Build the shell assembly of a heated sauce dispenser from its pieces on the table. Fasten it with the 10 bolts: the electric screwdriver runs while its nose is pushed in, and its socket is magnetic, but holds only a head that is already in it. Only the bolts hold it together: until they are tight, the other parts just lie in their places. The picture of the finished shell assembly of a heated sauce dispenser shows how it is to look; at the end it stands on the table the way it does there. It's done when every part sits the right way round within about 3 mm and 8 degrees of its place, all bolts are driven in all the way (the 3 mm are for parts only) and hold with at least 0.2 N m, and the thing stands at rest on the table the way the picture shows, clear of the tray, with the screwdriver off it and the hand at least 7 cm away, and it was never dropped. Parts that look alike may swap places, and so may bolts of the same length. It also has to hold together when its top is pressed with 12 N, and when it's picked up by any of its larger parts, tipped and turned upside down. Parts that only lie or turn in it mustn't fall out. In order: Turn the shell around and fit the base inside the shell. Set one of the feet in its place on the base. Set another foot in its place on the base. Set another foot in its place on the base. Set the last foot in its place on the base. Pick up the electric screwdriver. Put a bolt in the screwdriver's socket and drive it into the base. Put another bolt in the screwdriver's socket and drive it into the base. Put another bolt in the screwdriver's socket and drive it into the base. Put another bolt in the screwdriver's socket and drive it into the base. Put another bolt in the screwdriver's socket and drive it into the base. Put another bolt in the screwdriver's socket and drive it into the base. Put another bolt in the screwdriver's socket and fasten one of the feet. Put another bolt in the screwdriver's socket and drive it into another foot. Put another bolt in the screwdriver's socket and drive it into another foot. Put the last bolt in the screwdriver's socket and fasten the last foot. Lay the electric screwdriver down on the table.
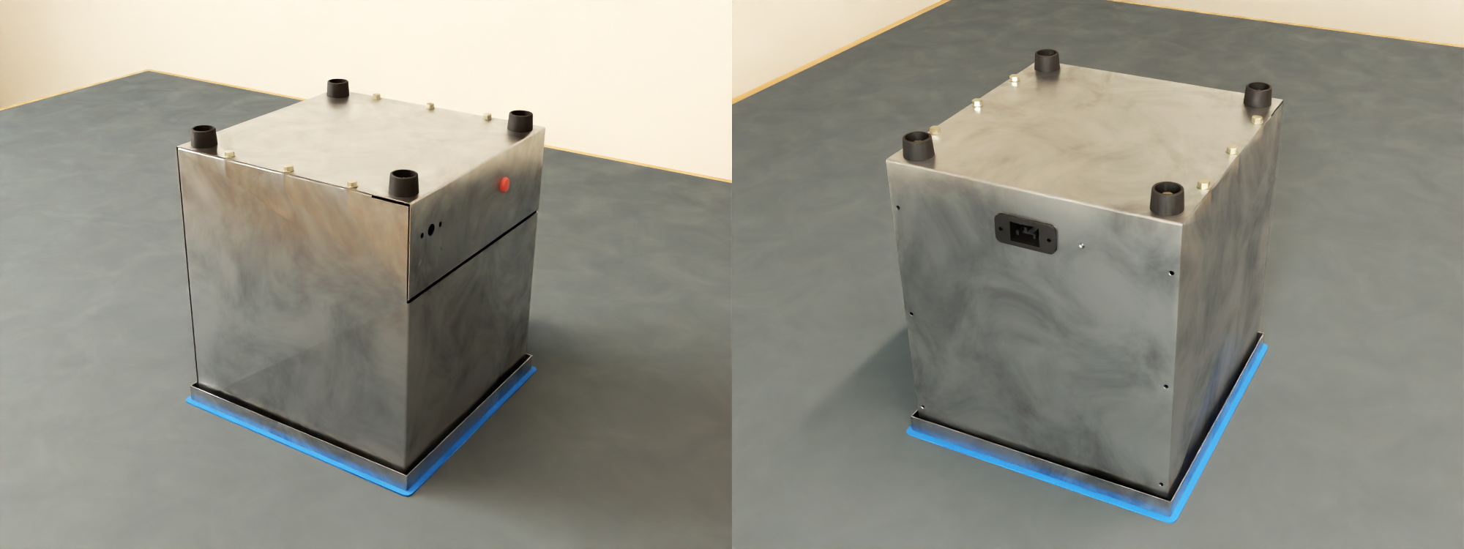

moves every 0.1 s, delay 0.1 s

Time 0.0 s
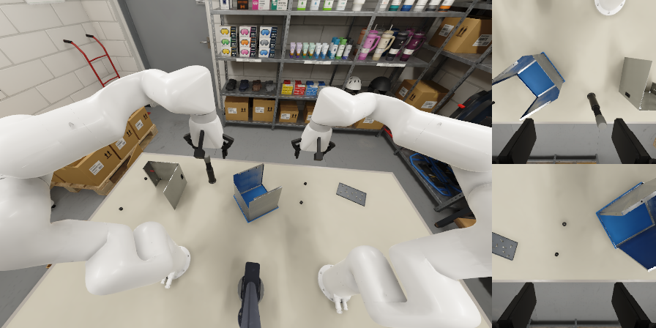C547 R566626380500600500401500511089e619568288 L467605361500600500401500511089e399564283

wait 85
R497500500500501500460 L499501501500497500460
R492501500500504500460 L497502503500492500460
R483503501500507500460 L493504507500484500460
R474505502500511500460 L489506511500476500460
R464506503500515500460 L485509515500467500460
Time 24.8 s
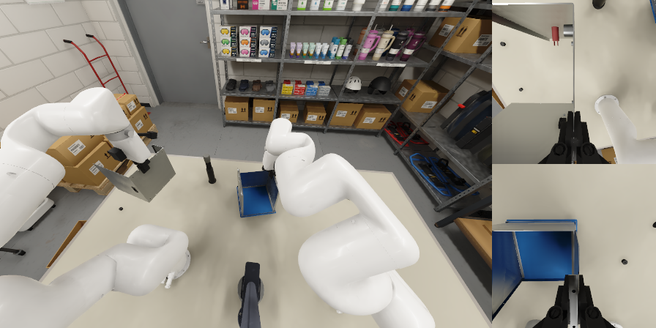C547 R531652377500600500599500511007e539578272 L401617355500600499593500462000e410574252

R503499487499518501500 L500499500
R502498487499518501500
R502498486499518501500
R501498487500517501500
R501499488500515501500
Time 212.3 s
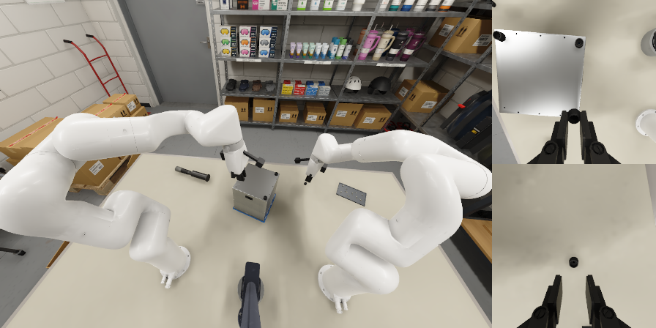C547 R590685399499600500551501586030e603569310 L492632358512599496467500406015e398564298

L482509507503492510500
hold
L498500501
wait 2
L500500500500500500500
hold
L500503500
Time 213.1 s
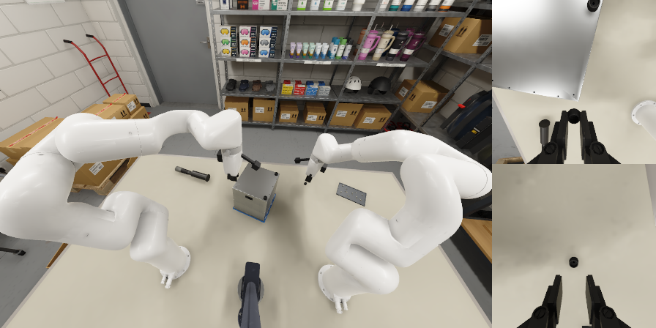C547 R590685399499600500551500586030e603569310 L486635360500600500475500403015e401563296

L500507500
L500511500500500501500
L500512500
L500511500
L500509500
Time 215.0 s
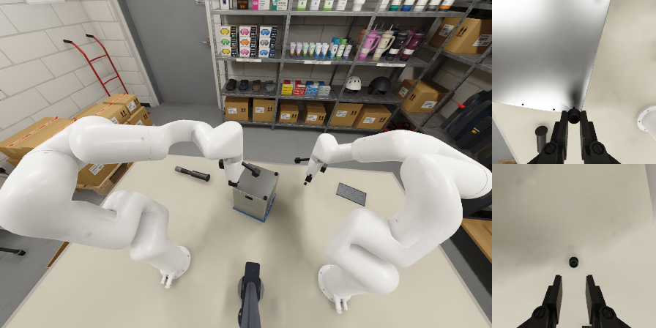C547 R590685399499600500551500586030e603569310 L486646360499600500475500403015e403562297

L500507500
L500505500
L500503500500500500515
hold
hold
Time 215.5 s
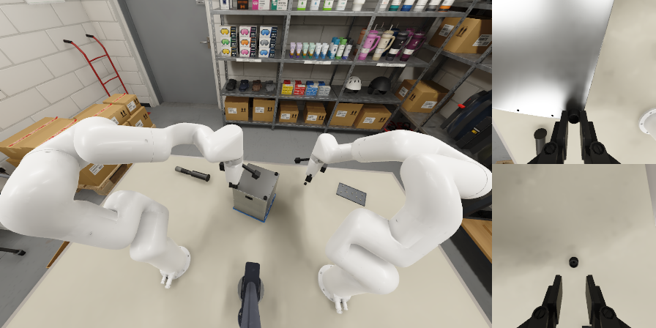C547 R590685399499600500551500586030e603569310 L486648360499600500475500403015e404562297

hold
hold
L500500500
hold
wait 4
L500497500
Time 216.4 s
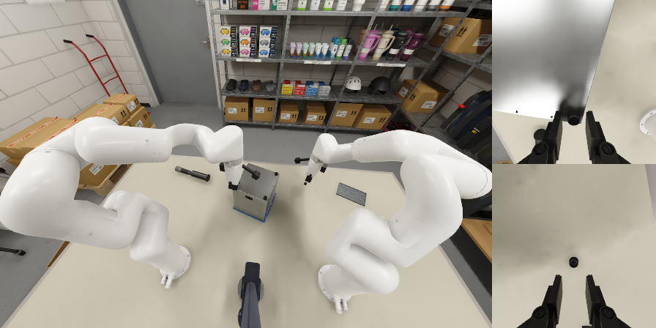C547 R590685399499600500551501586030e603569310 L486649360499600500475500403030e404562297

L500493500
L500488500
L500485500
L500484501
L501487500e500500497
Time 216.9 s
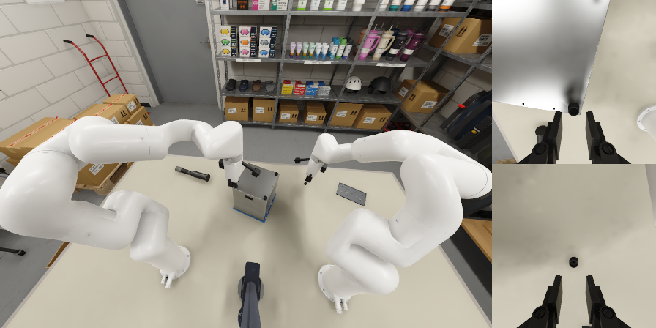C547 R590685399499600500551500586030e603569310 L486644361499600500476500403030e403563297

L500492500
hold
hold
hold
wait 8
R500502500 L499497501500499499500
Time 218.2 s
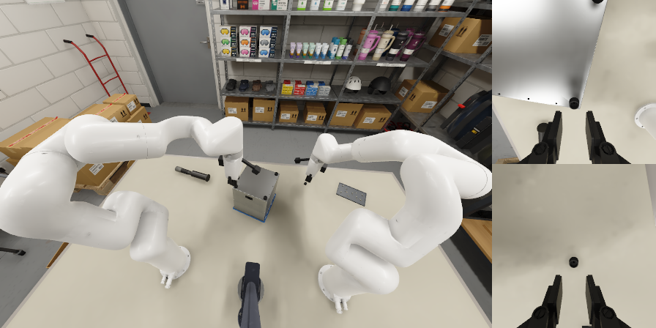C547 R590685399499600500551500586030e603569310 L486641361499600500475500403030e402562296

R500505500 L497494502
R499510500 L492491507501496498500
R499515500 L487491511501493497500
R499517500 L478493518501490494500
R499518500 L471497522500488493500e481507489
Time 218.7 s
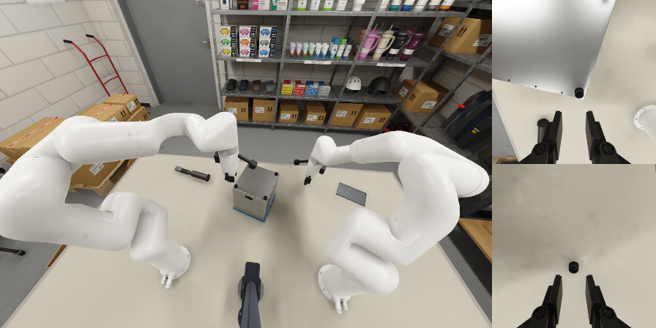C547 R589690399499600500551501586030e604570312 L482638364503600501482502402030e399563295

R499514500 L466501524500485492500
R500512500 L466504522500485492500e483508485
R500507501 L462506522500485491500
R499505500500500500479 L461508520500486491500
R501503500 L462507518499487492500e487508486
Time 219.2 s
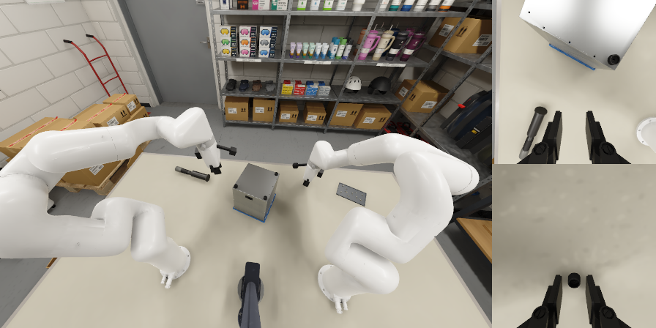C547 R589696399499600500551501586030e605573316 L464639375517598504509502400030e390568289

L468506513499490494500
L477503510500494496500
L483502507500496498500
L491501503
R500499500
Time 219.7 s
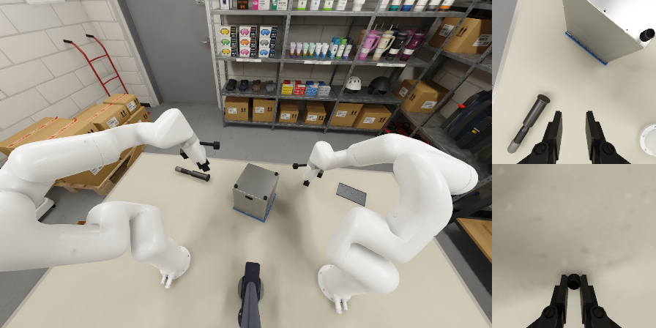C547 R589697399499600500551501586015e605574316 L451641381525597506522500403030e385571284

L500500500
hold
R500498500
R500495500
R500489500
R500484500
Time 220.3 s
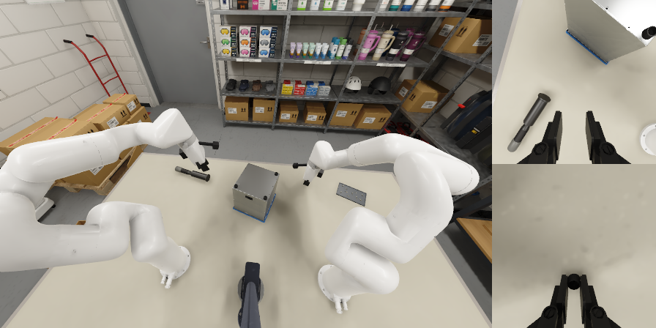C547 R589696399500600500551500586015e605573316 L450641381525597506522500403030e384571284

R500481500
R499480500
R500484500
R500488501
R500495500
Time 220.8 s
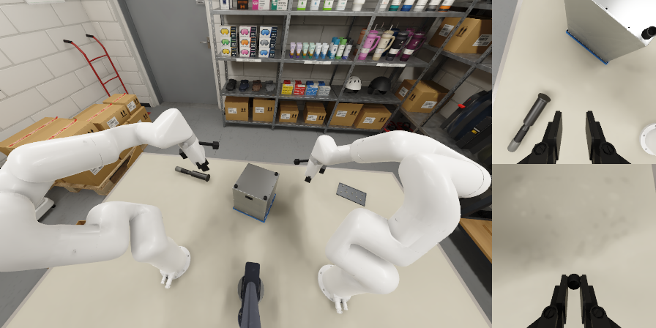C547 R589687399500600500551500586015e603570311 L450641381525597506522500402030e384571284

R500498500
hold
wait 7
R500499500
R499494500
R498487500
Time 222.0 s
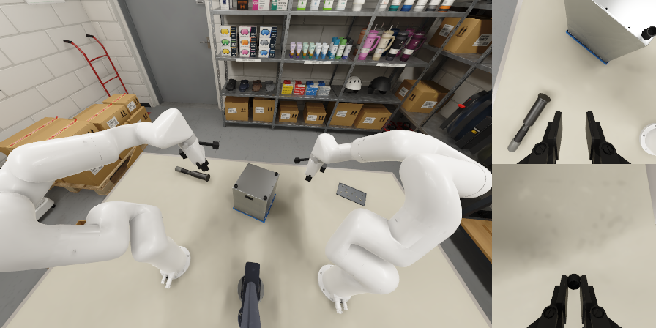C547 R589685399499600500551501586015e603569310 L450641381525597506522500403030e384571284

R494477501500498500500
R491469500500497500500
R486461500500495500500
R484457499499494500500
R479455500499492500500
